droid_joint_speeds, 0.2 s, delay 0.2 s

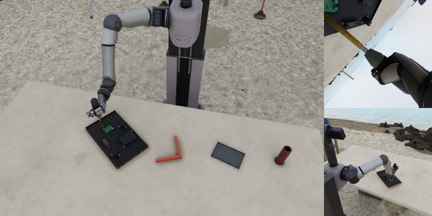R joints 114 35 2 89 -31 56 -85, 632 -365 180, 75 -63 -20, 65 76 2, 0, tips 12 34 101, 17 38 104, 4 34 101, -11 39 102. Torso joints 802. Base. Camera 1311 155 1125, -64 -15 -76, -21 98 -1

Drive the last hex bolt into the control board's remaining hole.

[-0.05, -0.01, 0.02, -0.05, 0.00, 0.00, 0.02, 1.00, 0.000, 0.000, 0.000, 0.000, 0.000, 0.000, 0.000, 0.000, 0.000, 0.000, 0.000, 0.000, 0.000, 0.000, 0.000, 0.00]
